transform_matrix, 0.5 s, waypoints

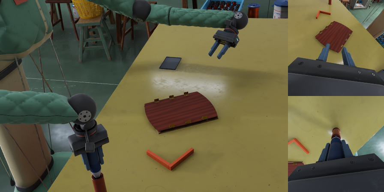R 613 -501 933, 1 0 -100, -71 -71 -1, 36. L 913 252 962, -44 -71 -55, -84 54 -2, 40. Camera 1040 -1172 1655, -28 80 -54, 96 28 -9
right matrix: 0.708 -0.706 0.011 0.613 -0.706 -0.708 -0.004 -0.501 0.011 -0.005 -1.000 0.933; gripper: 0.036
left matrix: -0.312 -0.841 -0.441 0.913 -0.448 0.540 -0.713 0.252 0.838 -0.025 -0.545 0.962; gripper: 0.040

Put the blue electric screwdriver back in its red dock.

right matrix: 0.708 -0.706 0.012 0.613 -0.706 -0.708 -0.005 -0.501 0.012 -0.005 -1.000 0.923; gripper: 0.000
left matrix: -0.311 -0.842 -0.441 0.913 -0.447 0.539 -0.714 0.252 0.839 -0.025 -0.544 0.962
